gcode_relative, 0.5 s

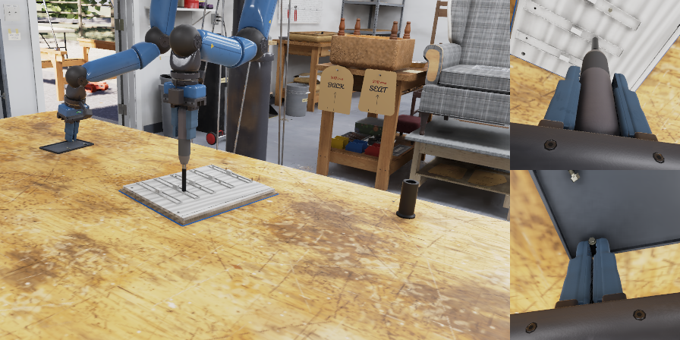R 413 -384 779, 1 -26 -97, 100 5 0, 6. L 541 263 937, 0 -1 -100, -10 100 -1, 31. Base. Camera 1426 1058 1244, -79 -52 -32, -56 83 5

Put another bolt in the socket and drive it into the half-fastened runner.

T1 G91 G1 X-0.1 Y3.5 Z-0.1 A0.0 B0.0 C0.0 S3.5
T2 G91 G1 X1.6 Y-2.8 Z-1.0 A0.0 B0.0 C0.0 S0.1
